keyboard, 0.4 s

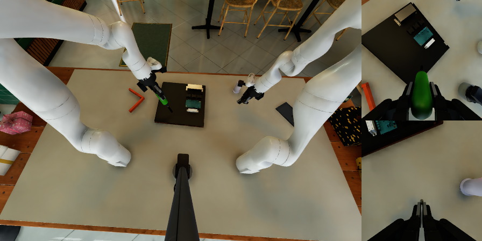R 362 731 498, -28 96 6, 45 8 89, 2. L -105 595 442, 34 94 -6, 60 -27 -75, 31. Camera 805, 0 89 45, 100 0 0

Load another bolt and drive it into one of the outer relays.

R> a90 w7 i2 q3 j4 x1 L> a37 f1 w40 k1 e1 l7 x10
